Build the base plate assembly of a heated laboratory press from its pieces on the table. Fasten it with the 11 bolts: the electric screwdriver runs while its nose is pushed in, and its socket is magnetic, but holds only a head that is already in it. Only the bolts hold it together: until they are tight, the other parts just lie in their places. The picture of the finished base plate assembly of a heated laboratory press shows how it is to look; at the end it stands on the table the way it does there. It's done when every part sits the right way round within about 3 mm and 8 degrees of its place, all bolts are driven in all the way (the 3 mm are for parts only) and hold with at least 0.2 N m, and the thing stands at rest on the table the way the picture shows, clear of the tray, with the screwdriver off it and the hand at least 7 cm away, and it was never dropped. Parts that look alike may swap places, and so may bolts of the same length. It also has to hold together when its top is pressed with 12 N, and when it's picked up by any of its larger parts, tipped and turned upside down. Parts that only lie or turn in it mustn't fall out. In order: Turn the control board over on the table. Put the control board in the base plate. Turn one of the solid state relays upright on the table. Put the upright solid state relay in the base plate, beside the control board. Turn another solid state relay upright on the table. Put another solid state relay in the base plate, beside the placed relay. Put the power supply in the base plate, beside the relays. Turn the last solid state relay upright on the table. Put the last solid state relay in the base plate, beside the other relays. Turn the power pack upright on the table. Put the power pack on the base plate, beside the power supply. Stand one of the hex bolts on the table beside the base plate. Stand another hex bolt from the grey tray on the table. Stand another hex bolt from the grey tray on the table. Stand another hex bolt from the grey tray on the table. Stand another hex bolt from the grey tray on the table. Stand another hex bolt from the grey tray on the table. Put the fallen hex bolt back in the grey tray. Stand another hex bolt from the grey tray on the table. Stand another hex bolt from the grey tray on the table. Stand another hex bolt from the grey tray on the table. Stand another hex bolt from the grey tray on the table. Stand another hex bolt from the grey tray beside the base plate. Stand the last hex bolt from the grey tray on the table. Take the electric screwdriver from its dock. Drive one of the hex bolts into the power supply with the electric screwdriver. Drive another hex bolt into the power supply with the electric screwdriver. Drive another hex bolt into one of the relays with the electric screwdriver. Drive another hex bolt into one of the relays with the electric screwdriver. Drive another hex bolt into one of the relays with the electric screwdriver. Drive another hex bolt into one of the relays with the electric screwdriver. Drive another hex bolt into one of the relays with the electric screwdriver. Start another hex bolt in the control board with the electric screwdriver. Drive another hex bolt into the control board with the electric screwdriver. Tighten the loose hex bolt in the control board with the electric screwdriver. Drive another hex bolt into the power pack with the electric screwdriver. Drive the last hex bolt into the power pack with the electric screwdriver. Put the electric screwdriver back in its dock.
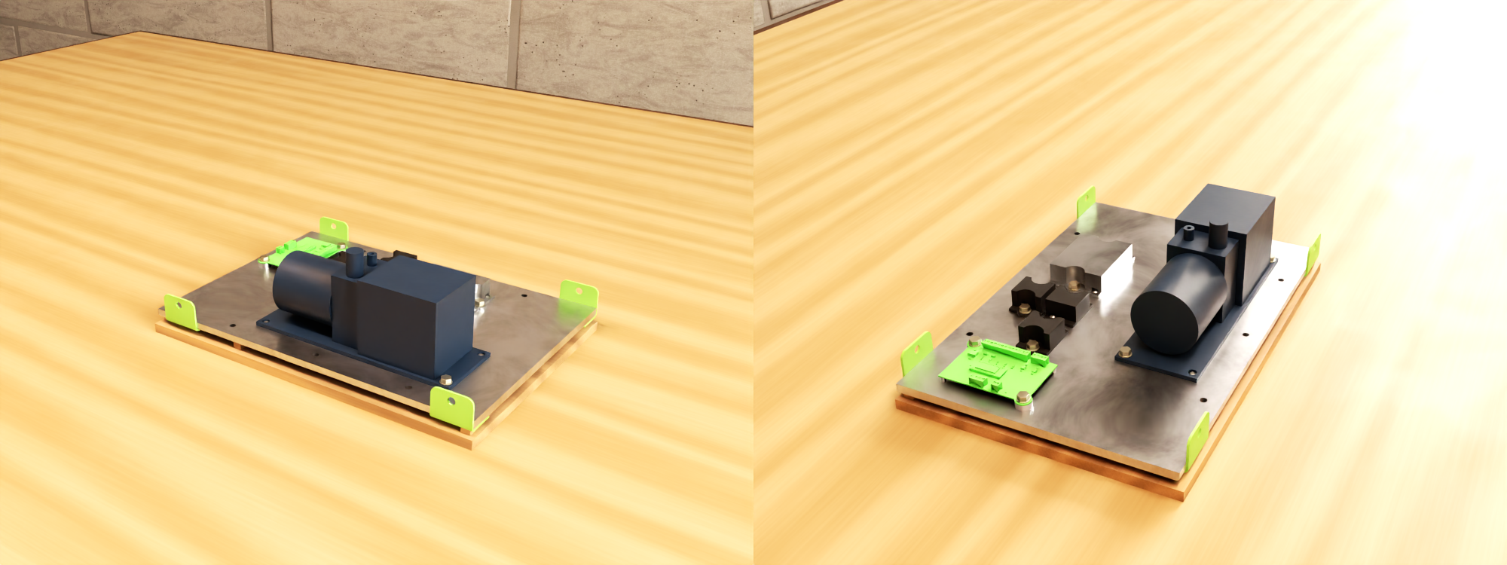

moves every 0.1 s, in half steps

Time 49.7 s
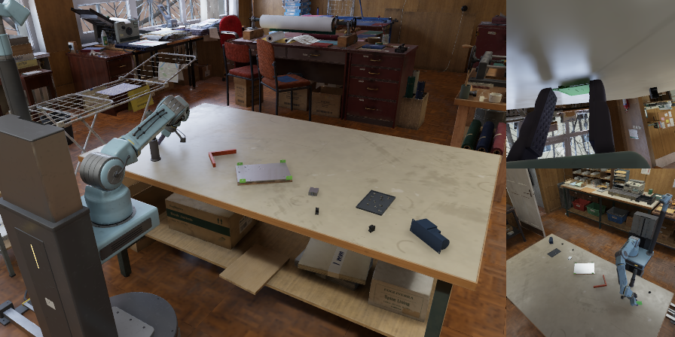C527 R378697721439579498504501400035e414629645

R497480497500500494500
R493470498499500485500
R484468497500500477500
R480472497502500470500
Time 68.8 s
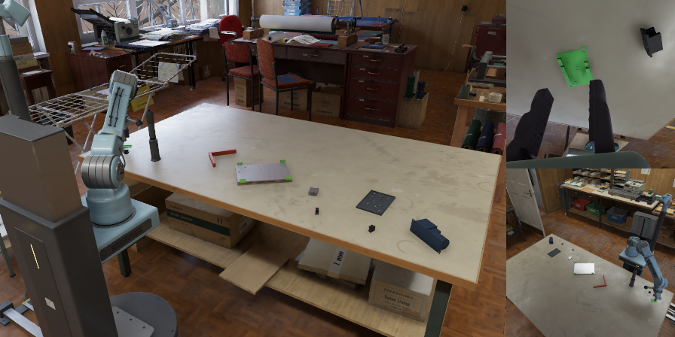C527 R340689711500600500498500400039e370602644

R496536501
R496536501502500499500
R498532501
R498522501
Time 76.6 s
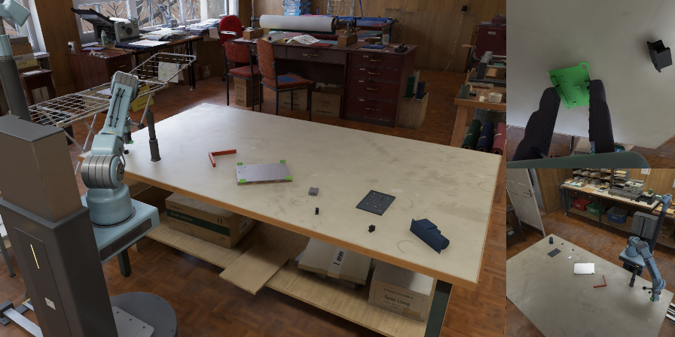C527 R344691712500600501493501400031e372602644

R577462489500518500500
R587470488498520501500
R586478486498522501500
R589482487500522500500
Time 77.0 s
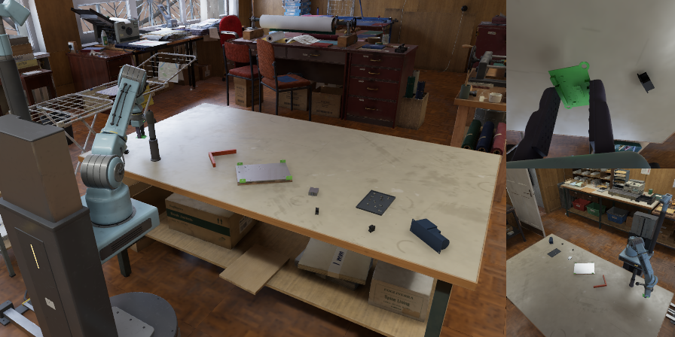C527 R362684709500600501478501402031e383596639

R590484485500522500500
R591486482500522500500
R589490481500522500500
R590490478500522500500
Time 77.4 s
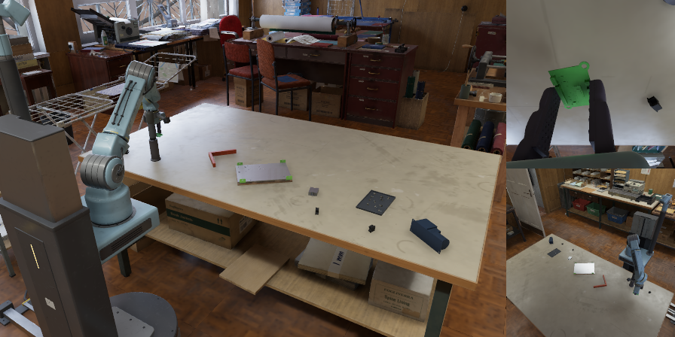C527 R382681705500600501462501408031e392591634

R591492474497524499500
R590492472497524499500
R587494471500524500500
R585494470500524500500
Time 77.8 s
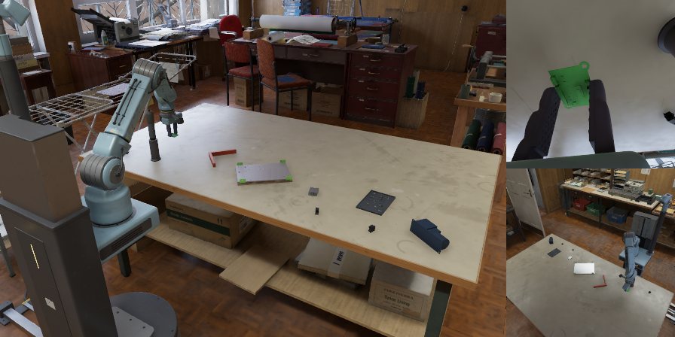C527 R402679699501600500446500416031e401588628

R586494467500524500500
R585496463500522500500
R583498460500524500500
R584498455500526500500
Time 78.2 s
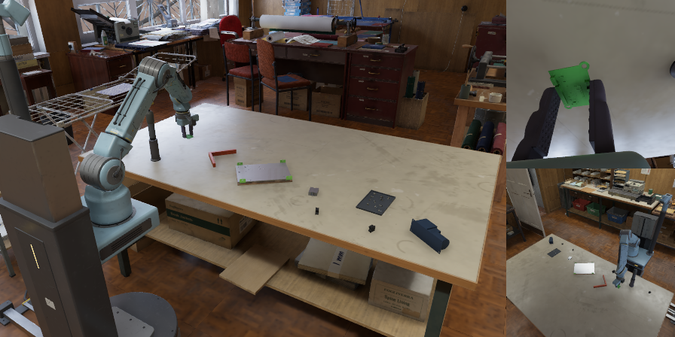C527 R421678691500600500431500427031e409586622

R581498452500524500500
R577500449500524500500
R574502446500524500500
R571502443498524501500
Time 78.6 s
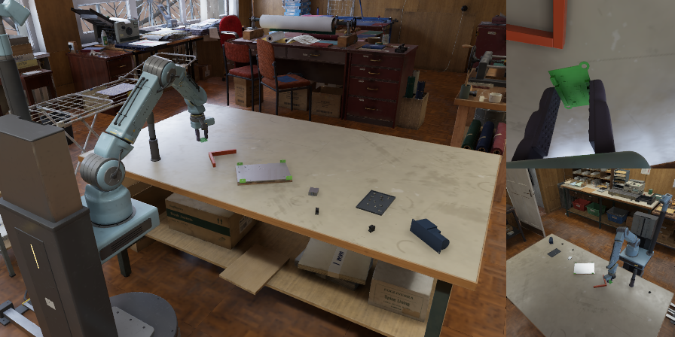C527 R438678680500600500419500442031e415583614

R569502443500524500500
R568506442500524500500
R569506437500524500500
R568508435500524500500
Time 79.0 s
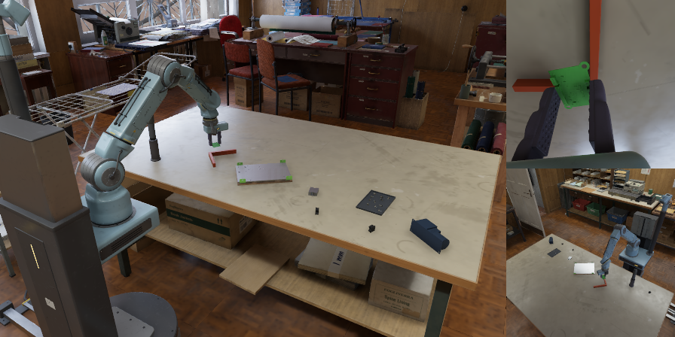C527 R453679667500600500410500457031e421582607

R567510431500524500500
R563510433500522500500
R562512431500522500500
R560516432500524500500
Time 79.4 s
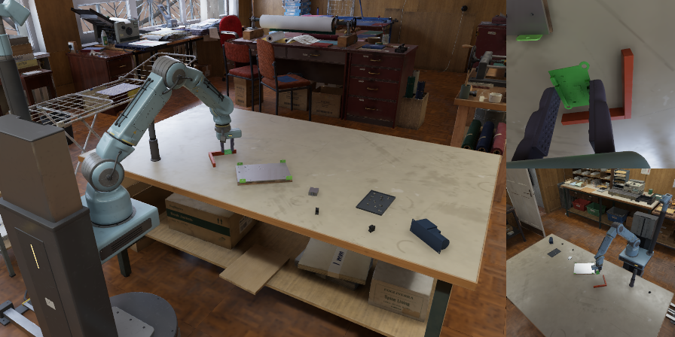C527 R467682652500600500403500474031e427582600

R557522435498522501500
R552530439498520501500
R543532448500516500500
R528526466502512499500
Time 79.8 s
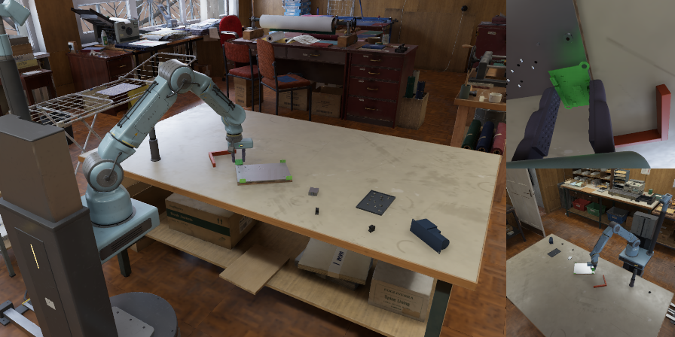C527 R478688638499600500401499489031e433584595

R515518482
R504510494
hold
hold
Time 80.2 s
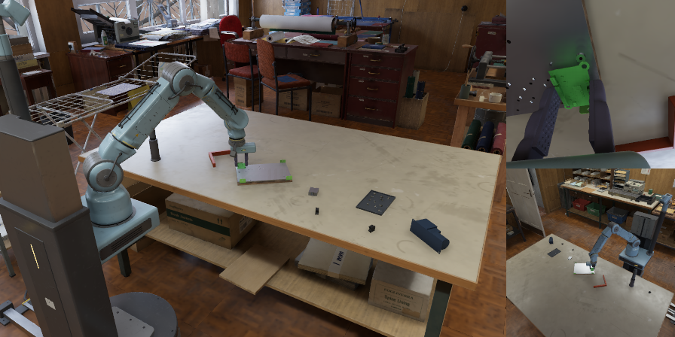C527 R480690636500600500400500492031e435585594

R500500500
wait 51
R502502499
R503504501
R503506501
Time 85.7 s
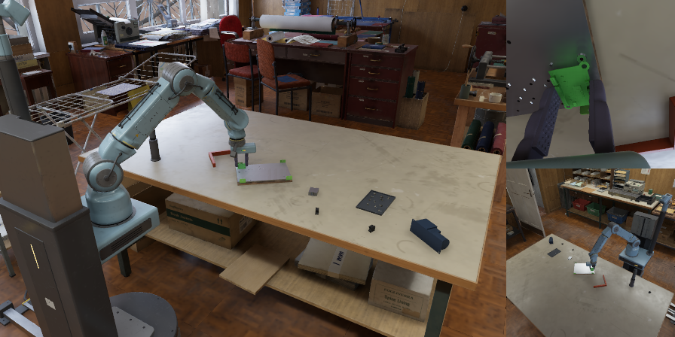C527 R481691636500600500400500492031e435586594

R502508499
R504508499
R504510499
R502508499497500499500
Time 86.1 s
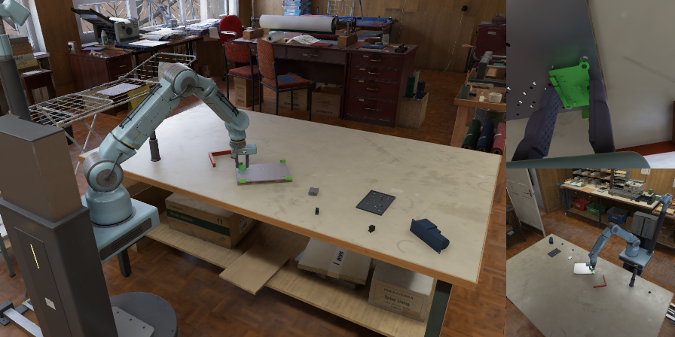C527 R481692636500600500400500492031e436587595

R500506500
R500506500500500500500
R502506499
hold
